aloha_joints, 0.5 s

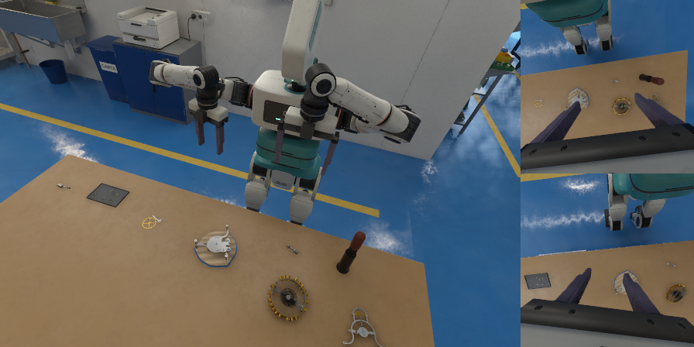R joints 120 55 -87 116 -61 107 -100, 349 -234 336, -1 0 -100, 25 97 0, 75. L joints 120 22 -79 80 -64 115 -114, 428 101 429, 0 0 -100, 0 100 0, 128. Torso joints 338. Base. Camera 1060 144 954, -71 -18 -68, -31 95 7
[2.095, 0.386, -1.383, 1.390, -1.122, 2.007, -1.988, 1.00, 2.096, 0.965, -1.519, 2.025, -1.068, 1.864, -1.748, 0.59, 0.338, 0.000, 0.000, 0.000]

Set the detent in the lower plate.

[2.095, 0.385, -1.383, 1.390, -1.122, 2.007, -1.988, 1.00, 1.956, 1.118, -1.683, 1.975, -1.326, 1.720, -1.473, 0.20, 0.338, 0.000, 0.000, 0.000]
